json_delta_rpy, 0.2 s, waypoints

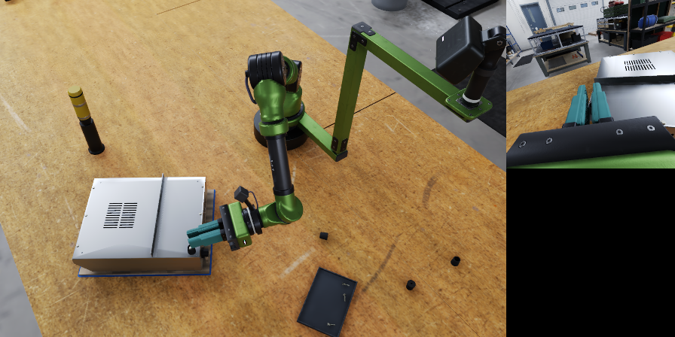R 439 263 118, 93 -33 -16, -34 -94 0, 11. Camera 634 804 997, -36 -55 -75, -83 56 -1

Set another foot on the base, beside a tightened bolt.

{"arm": {"position": {"x": -10.4, "y": 7.2, "z": 6.9}, "rotation": {"roll": 2.7, "pitch": 3.1, "yaw": 0.1}, "grip": 0.16}}
